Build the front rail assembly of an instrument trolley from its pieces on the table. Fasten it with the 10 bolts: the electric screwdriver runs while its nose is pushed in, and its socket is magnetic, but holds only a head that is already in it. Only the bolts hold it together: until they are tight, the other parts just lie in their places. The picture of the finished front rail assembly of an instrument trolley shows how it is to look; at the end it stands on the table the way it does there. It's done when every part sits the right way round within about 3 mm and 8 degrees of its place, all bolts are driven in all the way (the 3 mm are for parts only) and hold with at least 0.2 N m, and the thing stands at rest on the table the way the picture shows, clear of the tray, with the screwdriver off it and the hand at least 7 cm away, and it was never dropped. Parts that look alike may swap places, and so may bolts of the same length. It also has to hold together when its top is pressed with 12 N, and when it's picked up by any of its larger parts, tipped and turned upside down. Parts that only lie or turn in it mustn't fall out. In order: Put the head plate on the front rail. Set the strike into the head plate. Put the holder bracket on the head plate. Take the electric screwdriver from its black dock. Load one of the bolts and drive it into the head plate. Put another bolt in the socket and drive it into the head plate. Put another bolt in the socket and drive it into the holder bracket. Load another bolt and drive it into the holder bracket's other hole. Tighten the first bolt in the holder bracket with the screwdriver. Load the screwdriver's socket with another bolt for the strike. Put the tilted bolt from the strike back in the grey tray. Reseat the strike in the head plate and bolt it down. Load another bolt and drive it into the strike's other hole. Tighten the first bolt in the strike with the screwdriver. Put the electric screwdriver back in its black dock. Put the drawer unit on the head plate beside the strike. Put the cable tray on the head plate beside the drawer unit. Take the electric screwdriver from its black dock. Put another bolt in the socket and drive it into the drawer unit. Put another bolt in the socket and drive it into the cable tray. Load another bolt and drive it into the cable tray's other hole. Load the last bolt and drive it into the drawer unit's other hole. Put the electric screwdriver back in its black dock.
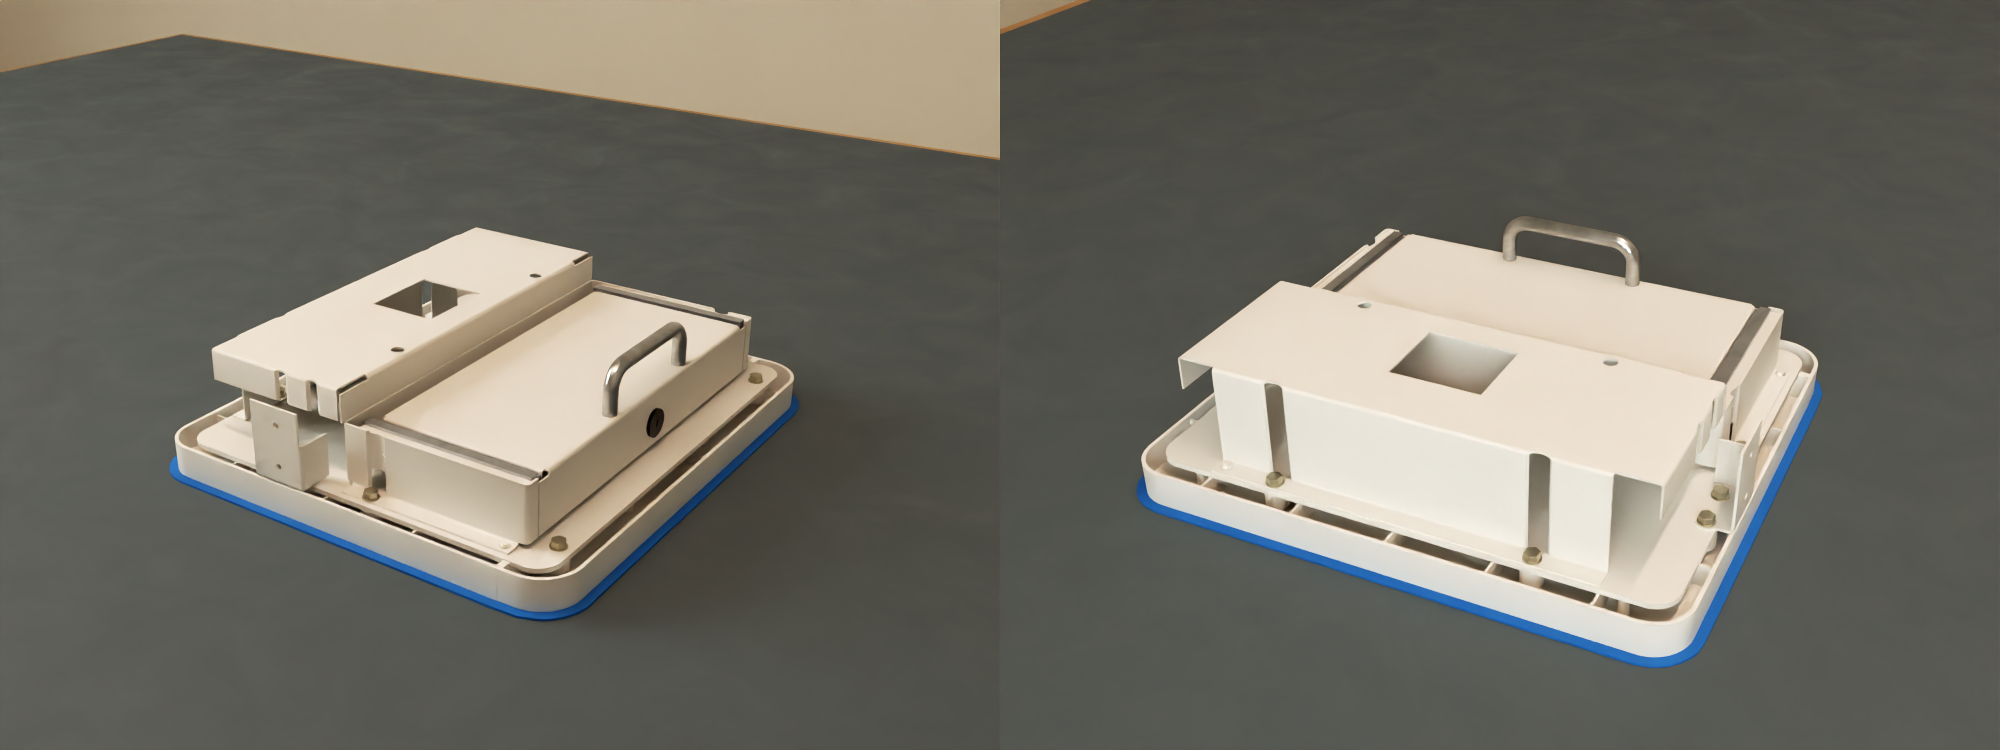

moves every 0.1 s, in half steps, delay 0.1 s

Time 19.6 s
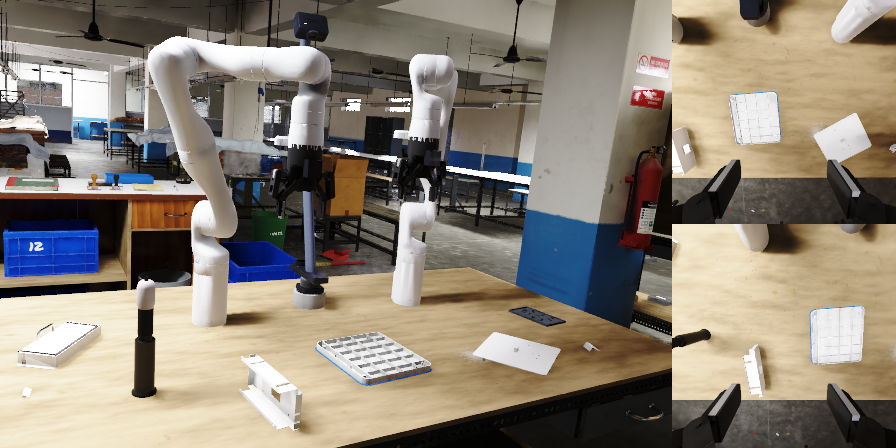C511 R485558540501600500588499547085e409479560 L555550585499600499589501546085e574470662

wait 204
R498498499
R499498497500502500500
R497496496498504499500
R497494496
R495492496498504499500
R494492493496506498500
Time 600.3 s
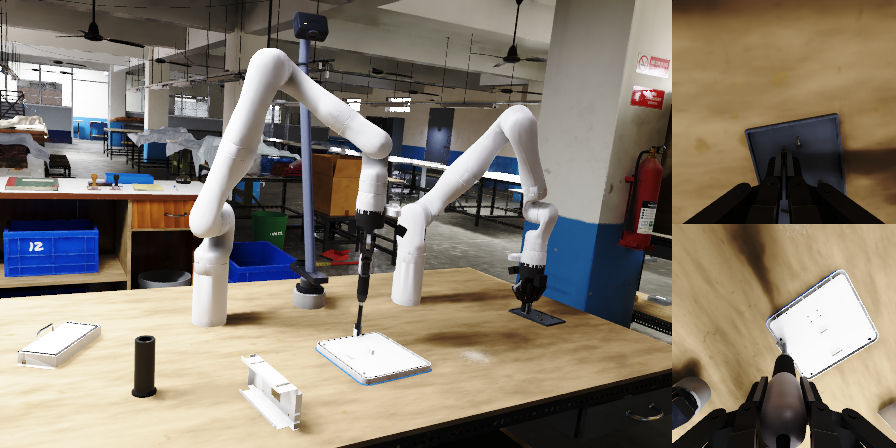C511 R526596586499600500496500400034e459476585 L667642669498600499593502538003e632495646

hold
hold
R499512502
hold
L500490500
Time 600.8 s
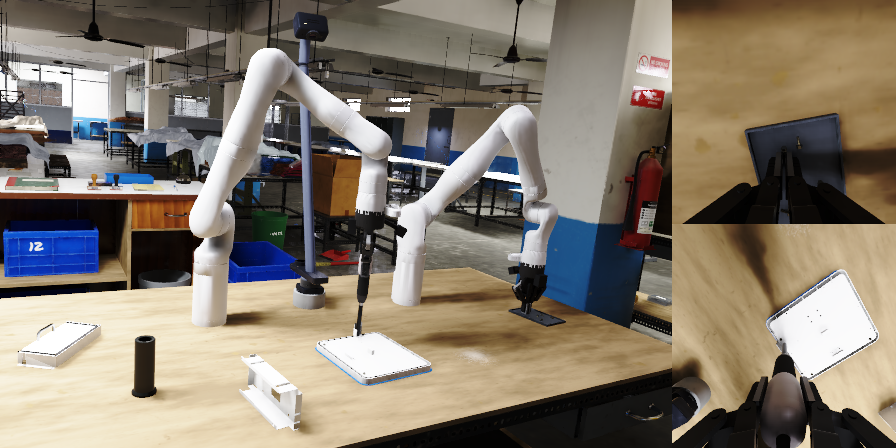C511 R526597586499600500496500400034e459476585 L667642669498600499593502538003e632495646

R498512499 L500466500
L501434498
R498514499 L499412497499504502500
L494412490499514506500
L483432474499532511500
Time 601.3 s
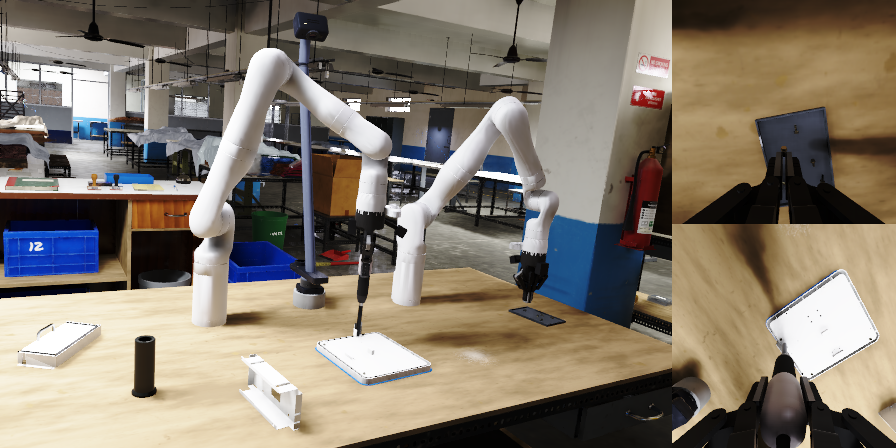C511 R526597586499600500496500400034e459476585 L667629669499600498593502537003e623489647

L476458462499546515500
L473478458499550517500
L471492459499550517500
L470498461495552515500
L472502462492552516500
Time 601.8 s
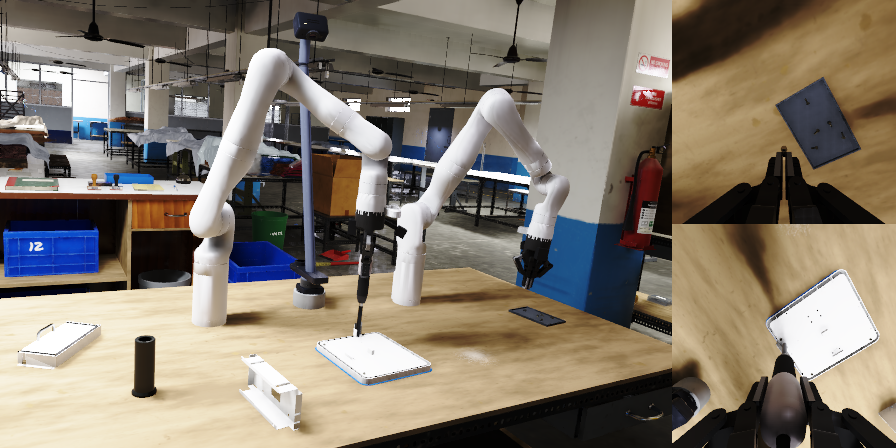C511 R526597586499600500497500400034e459476585 L661618660486599500599514499003e615485646

L472502465492550516500
L471502464490548515500
L471500464488548516500
L470502466486548515500
L470502466486550515500
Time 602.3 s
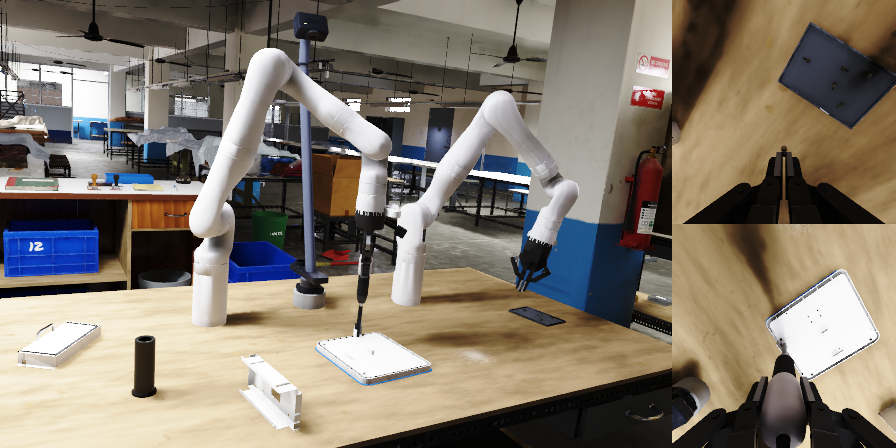C511 R526597586499600500497500400034e459476585 L652618651472596502585525453003e618486646

L469502467485548517500
L469502467483546516500
L469502467482546516500
L469500467479546517500
L469500467479546517500
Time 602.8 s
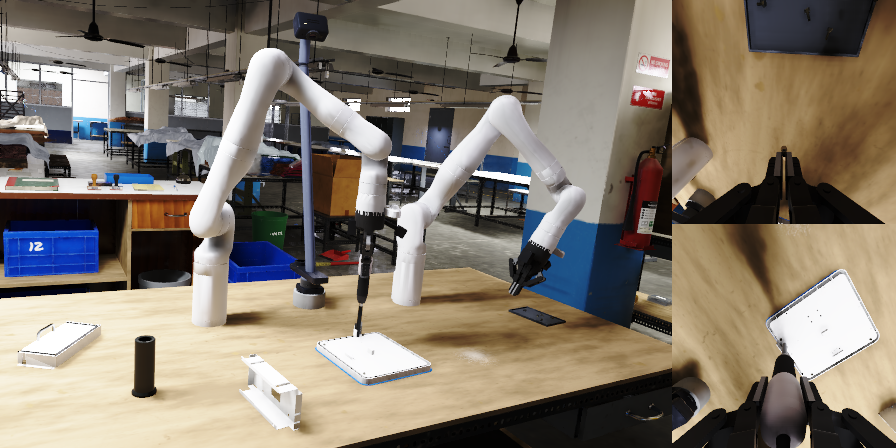C511 R526597586499600500497500400034e459476585 L645619643461592503555526421003e622488646

L470500470477544516500
L468502469477544516500
L468502469474544517500
L468502469474544517500
L467500471473542516500
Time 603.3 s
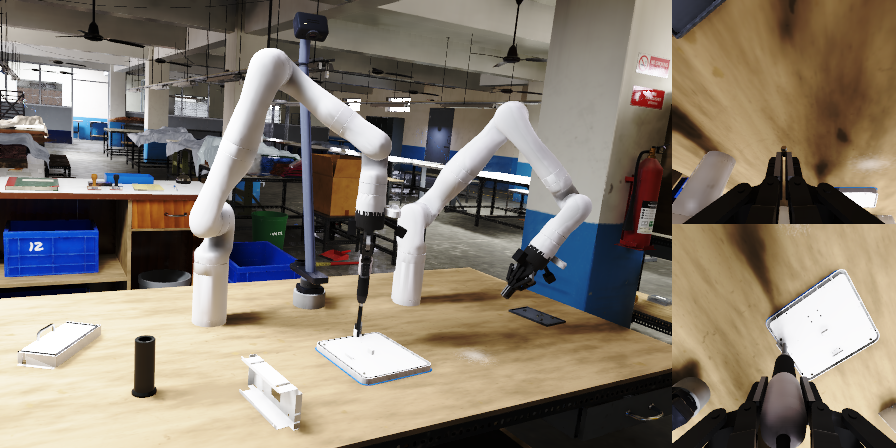C511 R526597586499600500497500400034e459476585 L636619635449586505513513402003e627491646

L467500471472540518500
L466500473470540517500
L468500474470540517500
L467500476468538516500
L469500476467536518500
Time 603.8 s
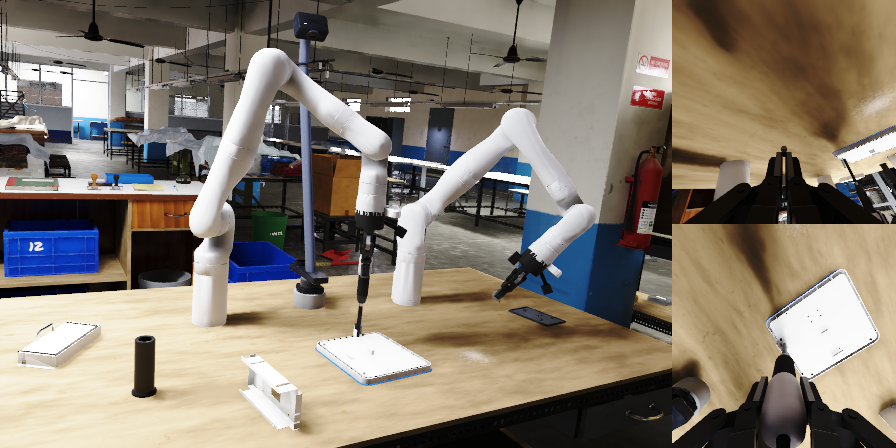C511 R526597586499600500497500400034e459476585 L626619627437578506470483406003e633496647

L466500477465536517500
L465500477465536517500
L465500477464534516500
L465502477463534518500
L466500479463532518500
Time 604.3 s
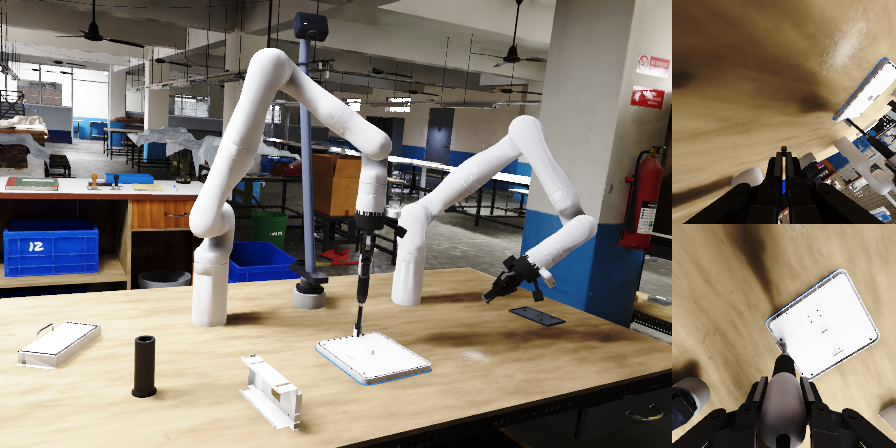C511 R526597586499600500497500400034e459476585 L617619621428569505447450432003e640501648

L466500479463532518500
L466500479461530517500
L466502479459528516500
L465500481458528518500
L464500483458526518500
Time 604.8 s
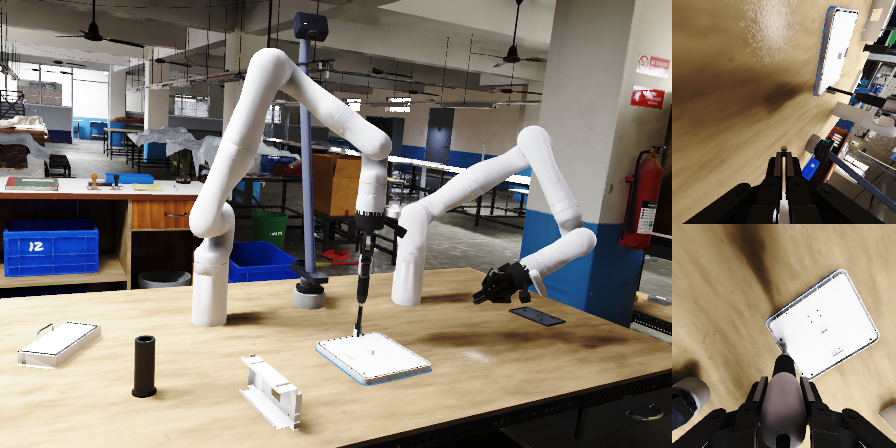C511 R526597586499600500497500400034e459476585 L608619615419559505443423472003e648509650

L464500483456524517500
L464500483456524517500
L464500483456524517500
L466502484455522516500
L466500484455520516500
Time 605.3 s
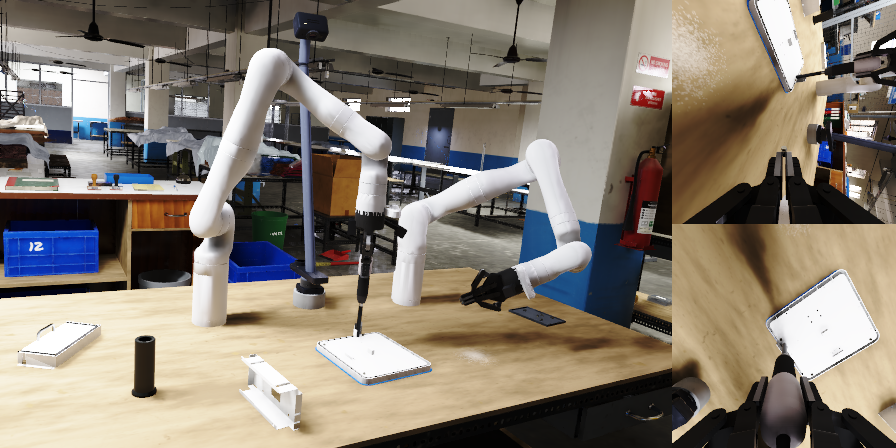C511 R526597586499600500496500400034e459476585 L599619610412547504455413519003e657520652

L465500485454520518500
L463500485454518518500
L462500486454516518500
L462498486452516517500
L464500487452514517500
